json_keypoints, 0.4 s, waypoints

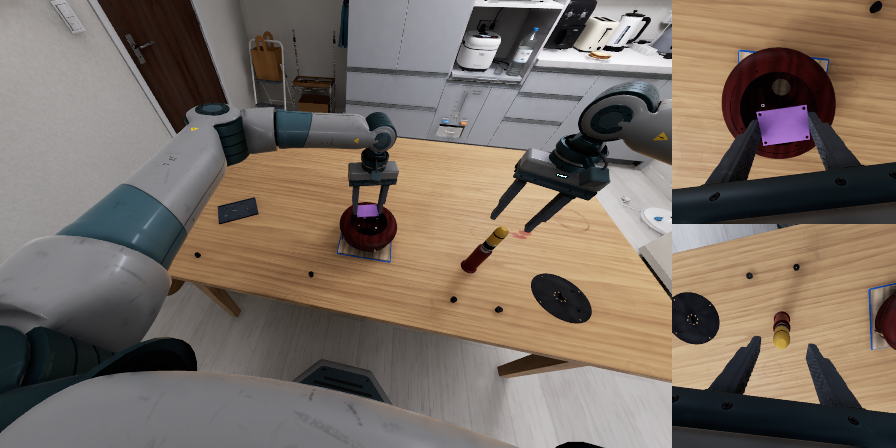R 560 -338 1003, 0 1 -100, 34 94 1, 65. L 626 13 893, -1 -1 -100, -25 97 -1, 66. Base. Camera 131 12 1424, 61 13 -78, 20 -98 0
{"right": {"points": [560.6, -339.1, 1123.1, 546.1, -377.5, 1002.7, 574.8, -297.9, 1003.5]}, "left": {"points": [627.7, 14.3, 1013.3, 615.3, 55.0, 893.1, 637.3, -28.5, 893.5]}, "base": [0.0, 0.0, 0.000]}

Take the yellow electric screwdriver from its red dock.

{"right": {"points": [561.4, -344.7, 1120.7, 547.4, -383.8, 1000.5, 576.6, -304.4, 1001.0]}, "left": {"points": [637.9, 3.0, 1005.2, 633.2, 41.8, 885.0, 641.5, -37.4, 885.5]}, "base": [-0.1, 0.2, 0.000]}
